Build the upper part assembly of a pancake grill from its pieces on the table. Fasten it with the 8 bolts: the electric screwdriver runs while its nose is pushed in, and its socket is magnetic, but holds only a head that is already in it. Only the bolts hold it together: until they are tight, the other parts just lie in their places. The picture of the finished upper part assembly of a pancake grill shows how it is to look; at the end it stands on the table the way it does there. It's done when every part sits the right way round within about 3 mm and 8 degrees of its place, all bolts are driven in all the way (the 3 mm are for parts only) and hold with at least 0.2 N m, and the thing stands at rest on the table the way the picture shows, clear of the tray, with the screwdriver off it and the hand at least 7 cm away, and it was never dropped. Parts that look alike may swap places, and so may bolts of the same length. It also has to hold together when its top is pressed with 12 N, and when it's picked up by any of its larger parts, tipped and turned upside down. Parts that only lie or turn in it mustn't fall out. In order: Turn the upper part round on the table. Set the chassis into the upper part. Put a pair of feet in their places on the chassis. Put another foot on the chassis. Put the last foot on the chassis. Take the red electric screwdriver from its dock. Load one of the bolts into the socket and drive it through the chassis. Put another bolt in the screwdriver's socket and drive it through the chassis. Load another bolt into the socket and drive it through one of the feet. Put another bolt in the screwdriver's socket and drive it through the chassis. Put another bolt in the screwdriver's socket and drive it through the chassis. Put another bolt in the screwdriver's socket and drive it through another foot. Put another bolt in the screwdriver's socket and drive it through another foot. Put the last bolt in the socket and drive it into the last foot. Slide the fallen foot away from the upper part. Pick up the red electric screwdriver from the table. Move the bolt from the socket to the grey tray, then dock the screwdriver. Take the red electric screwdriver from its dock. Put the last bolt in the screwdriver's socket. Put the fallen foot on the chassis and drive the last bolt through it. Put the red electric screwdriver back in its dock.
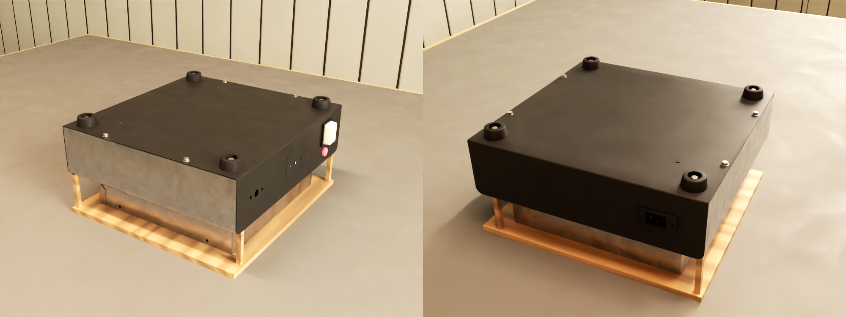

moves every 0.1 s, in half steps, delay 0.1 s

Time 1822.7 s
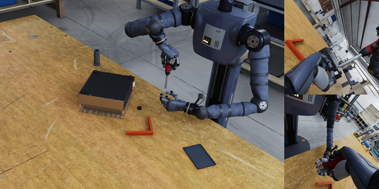C533 R546717644494600502595507471022t515528624i523564624m507566625r490543556l478542551e499700713 L545757645443483581582500557003t518466606i518440608m506456574r490460566l478461560e669760635

hold
Rt502519494
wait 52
Rt503519494
hold
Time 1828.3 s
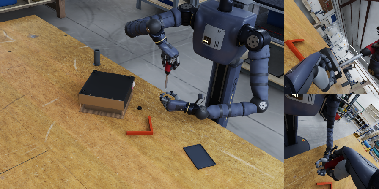C533 R546716644494600502596507471022t515528624i523564624m507565625r490543556l478542551e499700713 L545757645443483581582500557003t518466606i518440608m506456574r490460566l478461560e669760635

hold
Rt502519494
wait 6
Rt501519494
R500496500 L502500499
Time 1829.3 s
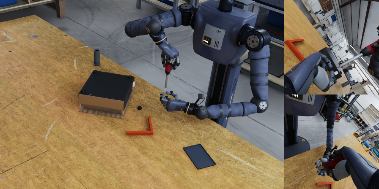C533 R546716644494600502596507471022t516528624i524564624m507565625r490543556l478542551e499700713 L545757645443483581582500557003t518466606i518440608m506456574r490460566l478461560e669760635

R496492499 L506502493
R488490497500502500500 L510502486
R472490495500504500500 L513504477498500499500
R453494491500508500500 L512504470494500500500
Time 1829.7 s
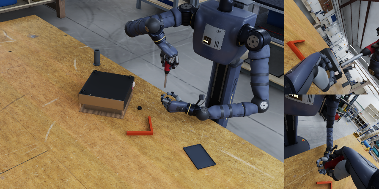C533 R544715643494600502595507470022t516528624i524564624m507565625r490543556l478542551e499699713 L546757643443483581582500557003t518466606i518440608m506456574r490460566l478461560e670760635

R431500487500512500500 L506502462487498501500
R415506483500514500500 L495498459481496501500
R408510479500516500500 L480494459473494501500
R406514478499516502500 L470492459467492499500e478482461
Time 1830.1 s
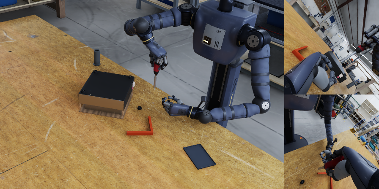C533 R529716640494600503592506462022t516528624i524564624m507565625r490543556l478542551e498698715 L546758635442492581581506559003t518466606i518440608m506456574r490460566l478461560e670758632

R404514480499516502500 L463488461465490499500
R404514480498518499500e498486499 L463488463463490500500
R404512478498518499500 L461490467463490500500
R408512479499516502500 L461492469463490500500
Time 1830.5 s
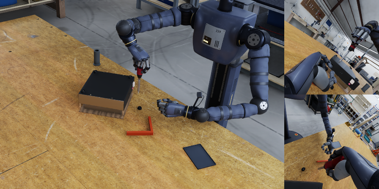C533 R508720635496600503587506450022t516528624i524564624m507565625r490543556l478542551e498697716 L538757626437513576577522560003t518466606i518440608m506456574r490460566l478461560e665755624

R420512480499514502500 L461492467463490498500e471482463
R436510483499512502500 L463488463463490498500
R458506488499508502500 L463490463463490500500
R477500494 L461490467463492500500
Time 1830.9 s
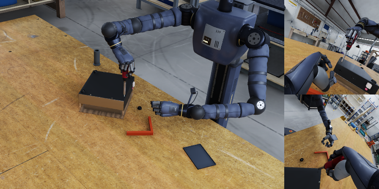C533 R492723632496600504581506442022t516528624i523564624m507565625r490543556l478542551e499694712 L530756618432533565573538557003t518466606i518440608m506456574r490460566l478461560e658751617

R490498499 L460494472463492500500
L457498476463490500500
L451504480463490500500e459478483
L444508485463490500500
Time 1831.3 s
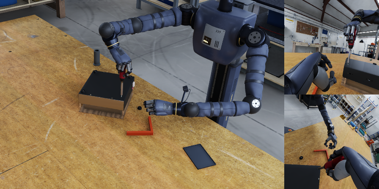C533 R490723631495600504581506442022t516528624i524564624m507565625r490543556l478542551e500693710 L520756611428549549570553549003t518466606i518440608m506456574r490460566l478461560e651747614

L441512490463490500500
L439514494463490498500
L440512492463490498500
L441512490465490501500
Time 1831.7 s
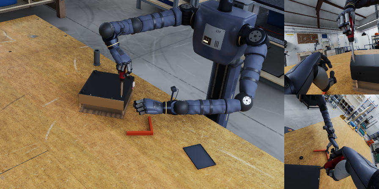C533 R490723631495600504581506442022t516528624i524564624m507565625r490543556l478542551e500693710 L507759608426561529567564537003t518466606i518440608m506456574r490460566l478461560e639743612

L443514497469492500500
L445514504475494499500e443504532
L448512508481496501500e444518553
L455520519490496499500e447524566
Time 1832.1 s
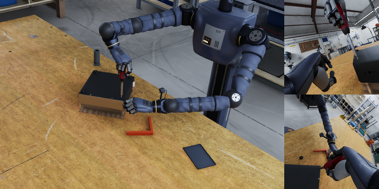C533 R490723631495600504581506442022t516528624i524564624m507565625r490543556l478542551e500693710 L495761607425565512565571526003t518466606i518440608m506456574r490460566l478461560e627741616

L463516521
Rm500492496 L471514521
L481510516
L489506509
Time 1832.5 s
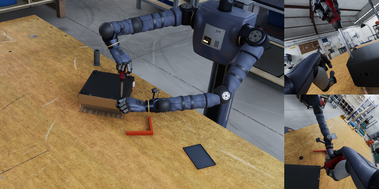C533 R490723631495600504581506442022t516528624i524564624m507565624r490543556l478542551e500693710 L487765612425565509565572525003t518466606i518440608m506456574r490460566l478461560e617745628

hold
Rm499492497
L500498500
hold
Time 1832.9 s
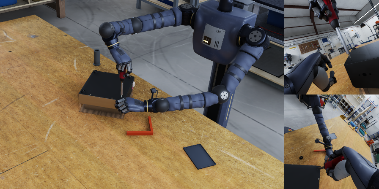C533 R490723631495600504581506442022t516528624i524564624m506565624r490543556l478542551e500693710 L486765612425565509565572525003t518466606i518440608m506456574r490460566l478461560e615745631

hold
hold
hold
hold
hold
hold
hold
hold
hold
hold
hold
hold
hold
hold
hold
hold
hold
hold
hold
hold
hold
hold
hold
hold
hold
hold
hold
hold
hold
hold
hold
Rm500492497
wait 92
Ri498489496
hold
hold
Ri498490497
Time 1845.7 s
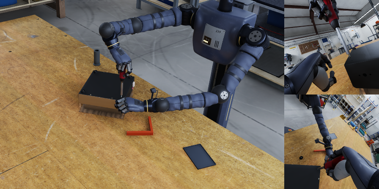C533 R490723631495600504581506442022t515528624i523564624m506565624r490543556l478542551e500693710 L486765612425565509565572525003t518466606i518440608m506456574r490460566l478461560e615745631

hold
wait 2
Rt501519494
hold
hold
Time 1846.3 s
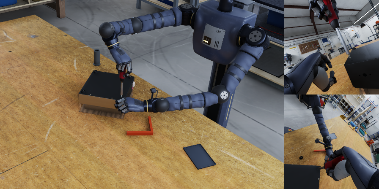C533 R490723631495600504581506442022t515528624i523565624m506565624r490543556l478542551e500693710 L486765612425565509565572525003t518466606i518440608m506456574r490460566l478461560e615745631

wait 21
Rt501519494
hold
hold
hold
hold
hold
hold
hold
hold
hold
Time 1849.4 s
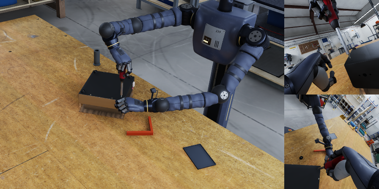C533 R490723631495600504581506442022t515528624i523565624m506566624r490543556l478542551e500693710 L486765612425565509565572525003t518466606i518440608m506456574r490460566l478461560e615745631

hold
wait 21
R500498500
R499500502
hold
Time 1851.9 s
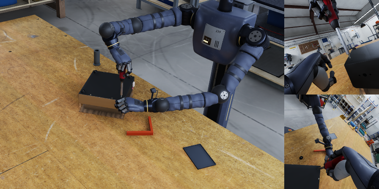C533 R490723631495600504581506442022t515528624i523565624m506566624r490543556l478542551e500693710 L486765612425565509565572525003t518466606i518440608m506456574r490460566l478461560e615745631

R501502502
hold
R499500502
hold
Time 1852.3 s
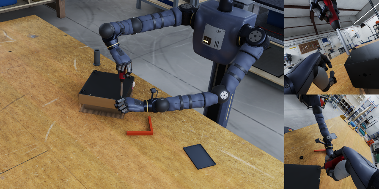C533 R490724631495600504581506442022t515528624i523565624m506566624r490543556l478542551e500694710 L486765612425565509565572525003t518466606i518440608m506456574r490460566l478461560e615745631

hold
R502498501
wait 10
Rt500519494
hold
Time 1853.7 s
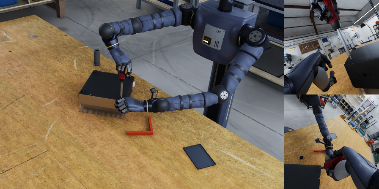C533 R490724632495600504581506442022t515528624i523565624m506566624r490543556l478542551e500694710 L486765612425565509565572525003t518466606i518440608m506456574r490460566l478461560e615745631

Rt501519494
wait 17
Rt502519494
hold
hold
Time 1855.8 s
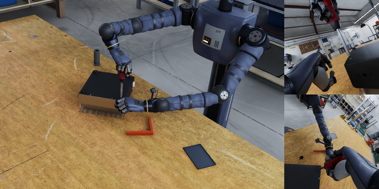C533 R490724632495600504581506442022t515528624i523564624m506566624r490543556l478542551e500694710 L486765612425565509565572525003t518466606i518440608m506456574r490460566l478461560e615745631

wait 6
R500500500i499490497
hold
R502502501
R502502501
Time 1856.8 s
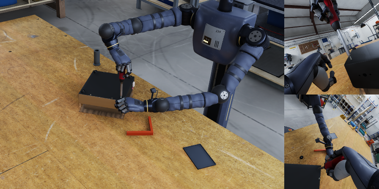C533 R490724632495600504581506442022t515528624i523564624m506566624r490543556l478542551e500694710 L486765612425565509565572525003t518466606i518440608m506456574r490460566l478461560e615745631

R500502500
hold
R502500501
R502500501
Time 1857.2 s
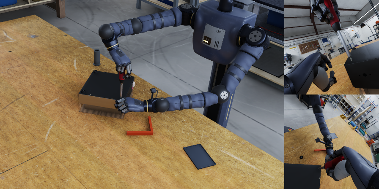C533 R490725631495600504581506442022t515528624i523564624m506566624r490543556l478542551e500695710 L486765612425565509565572525003t518466606i518440608m506456574r490460566l478461560e615745631

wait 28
Rt502519494
hold
hold
hold
hold
hold
hold
hold
hold
hold
hold
hold
hold
hold
hold
hold
hold
hold
hold
hold
R500500500
hold
R502500501
hold
hold
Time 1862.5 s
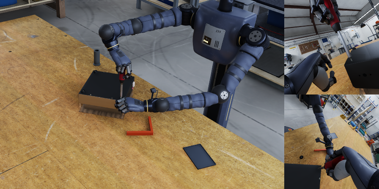C533 R490725631495600504581506442022t515528624i523564624m506565624r490543556l478542551e500695710 L486765612425565509565572525003t518466606i518440608m506456574r490460566l478461560e615745631

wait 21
R499500502
hold
R501500502
hold
hold
hold
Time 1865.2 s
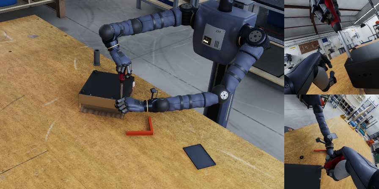C533 R490726632495600504581506442022t515528624i523564624m506566624r490543556l478542551e500695711 L486765612425565509565572525003t518466606i518440608m506456574r490460566l478461560e615745631

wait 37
R500500500
hold
R502502501
hold
hold
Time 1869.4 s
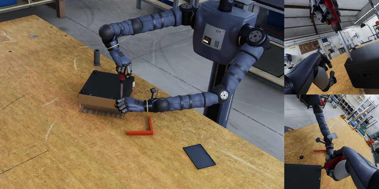C533 R490726632495600504581506442022t515528624i523564624m506565624r490543556l478542551e500695711 L486765612425565509565572525003t518466606i518440608m506456574r490460566l478461560e615745631

hold
hold
hold
Rm500493497
hold
hold
hold
hold
hold
hold
hold
hold
hold
hold
hold
hold
hold
hold
hold
hold
hold
hold
hold
hold
hold
hold
hold
hold
hold
hold
hold
hold
Rm500493498
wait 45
L502500501
R500500500 L505498497
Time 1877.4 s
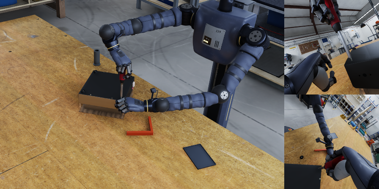C533 R490726632495600504581506442022t515528624i523564624m506566624r490543556l478542551e500695711 L486765612425565509565572525003t518466606i518440608m506456574r490460566l478461560e615745631

R498496499 L513496491
R500490500 L521490485e526496468
R500482500m499492497 L529488479e534490453
R499472502 L535486478499502498500e540476436
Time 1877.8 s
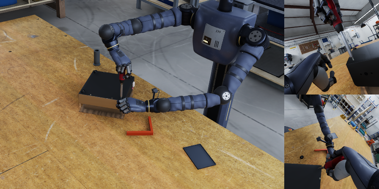C533 R490725632495600504581506442022t515528624i523565624m506566625r490543556l478542551e500695711 L489764610425565509565572525003t518466606i518440608m506456574r490460566l478461560e618745627

R496466507 L540488482499506496500e542464429
R485466517 L542490489501510490500e541468443
R473470530 L541492493502512484500
R459478545 L538492498504516478500e528488474
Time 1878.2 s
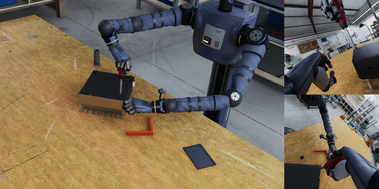C533 R488719633495600504581506442022t515528624i523565624m505565625r490543556l478542551e499692711 L497762606428568511569569522003t518466606i518440608m506456574r490460566l478461560e627739614

R449484557 L537494502503518476500
R441488563 L536494504503520476500
R442490561e489484534 L536494504503520476500
R445492555 L536494506503520474500
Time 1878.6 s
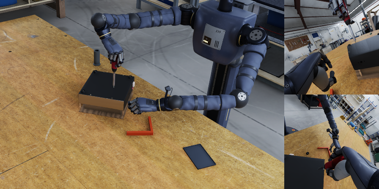C533 R478716644495600504581506442022t515528624i523565624m505565625r490543556l478542551e497690717 L505762607442579521581556514003t518466606i518440608m506456574r490460566l478461560e632735608

R453492549 L534496505501520473500
R464492540 L532496505503520476500
R476496527 L534498503503520476500
R488496513 L534496503503520476500
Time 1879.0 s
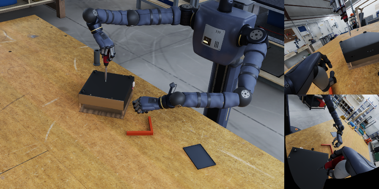C533 R467715655495600504581506442022t515528624i523565624m505565625r490543556l478542551e495687722 L513761608461588529592540502003t518466606i518440608m506456574r490460566l478461560e633730603

R495496503t501519494 L532496503503520476500
L530498504502518478500
L526498505501514482500
R502498501 L518500503500510485500
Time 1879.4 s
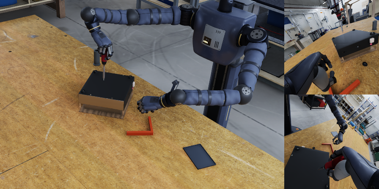C533 R465715657495600504581506442022t515528624i523565624m505565625r490543556l478542551e495686722 L521761609481592535597524489003t518466606i518440608m506456574r490460566l478461560e631725601

L512498501501506490500
hold
hold
hold
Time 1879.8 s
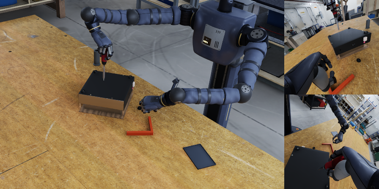C533 R465715657495600504581506442022t515528624i523565624m505565625r490543556l478542551e495686722 L524761609490593536597516485003t518466606i518440608m506456574r490460566l478461560e630723600

hold
hold
Lt500501502i500498503m500500502
L502500501t500509511i499487513m499501515
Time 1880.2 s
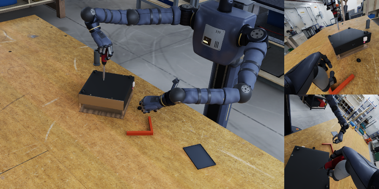C533 R465715657495600504581506442022t515528624i523565624m505565625r490543556l478542551e495686722 L524761609490593536597516485003t518466606i518440608m506456574r490460566l478461560e630723600

Lt500526518i500471517m498485537
Lt500539515i504461512m498455547
Lt500534506m501440534
Lt497522498i505487499m502457513
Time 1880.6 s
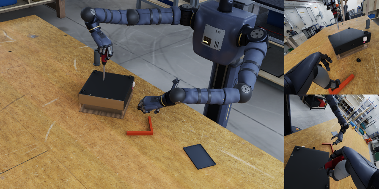C533 R465715657495600504581506442022t515528624i523565624m505565625r490543556l478542551e495686722 L524761609490593536597516485066t518498626i519404626m504430620r490460566l478461560e630723600

Li503494499m502476501
Lt498504499
hold
hold
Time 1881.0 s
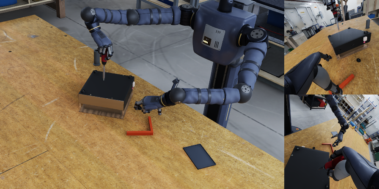C533 R465715657495600504581506442022t515528624i523565624m505565625r490543556l478542551e495686722 L524761609490593536597516485096t515512623i523395624m506394625r490460566l478461560e630723600

hold
hold
hold
Rm501492497
hold
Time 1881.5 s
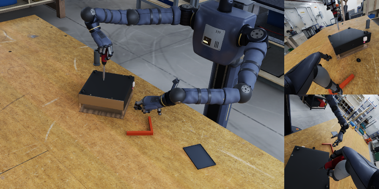C533 R465715657495600504581506442022t515528624i523565624m505565625r490543556l478542551e495686722 L524761609490593536597516485096t515512623i523395625m506394625r490460566l478461560e630723600

hold
hold
hold
hold
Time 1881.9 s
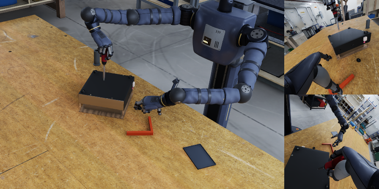C533 R465715657495600504581506442022t515528624i523564624m506565625r490543556l478542551e495686722 L524761609490593536597516485096t515512623i523395625m506394625r490460566l478461560e630723600

hold
hold
hold
hold
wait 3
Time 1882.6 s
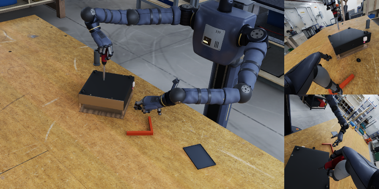C533 R465715657495600504581506442022t515528624i523564624m506565625r490543556l478542551e495686722 L524761609490593536597516485096t515512623i523395625m506394625r490460566l478461560e630723600

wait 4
L500496500
L500492500
L499484502t500498501i500502501m500501500
L500478506498496499500t500493502i500504501m500503500r500500499l501500499
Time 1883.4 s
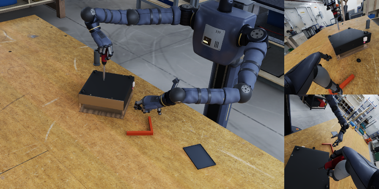C533 R465715657495600504581506442022t515528624i523564624m506565625r490543556l478542551e495686722 L524760609490593536597516485096t515512623i523395625m506394625r490460566l478461560e630722600

L498476514497492497500t500488503i500507502m500507501r500500497l501500497
L498480522495484495500t500480504i500511502m500512501
L494484529495478495500t500483503r500500497l501500497e507478489
L492492537494472492500t500483502i500509501m500509500r500500497l501500497
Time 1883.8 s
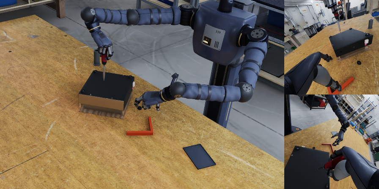C533 R465715657495600504581506442022t515528624i523564624m506565625r490543556l478542551e495686722 L524756612490594533599514491083t515500626i523403627m506401626r490460563l479461557e631720598

L492500545492468492500t500492500i500504500
L491506547492466492500t501492499i500505500m500505499r500500497l500500498
L491506547492466492500t500498498i500502499m500502499r500499497l500500498
L489504547492466492500t500495498i500505499m500504499l500500498
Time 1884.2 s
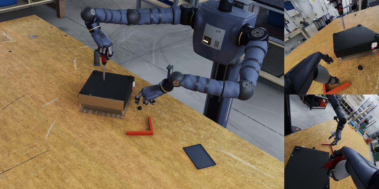C533 R465715657495600504581506442022t515528624i523564624m506565625r490543556l478542551e495686722 L522756620489596525599508512058t515484628i523412627m506410626r490460560l480461554e630717597

L490502545492466492500t500498498r500499497l500499498
L490504545492466492500t501485495i499517497m500515498
L491510547492466492500t501482494i499518497m500518497r500499498l500499499
L491520547492466492500t501483495i500516497m500517498l500499499
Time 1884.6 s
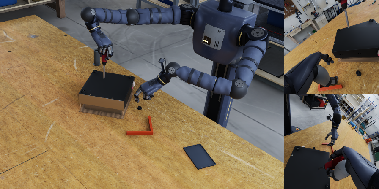C533 R465715657495600504581506442022t515528624i523564624m506565625r490543556l478542551e495686722 L519757630490598517593503536044t516477625i523420626m506417625r490459557l479460552e623718601

L491528547492466492500t499511502i501497501m500501502r500500504l500500503
L491538547492466492500r500502510l500501508e446514547
L491548549492468490500
L491556549492468490500l500501505
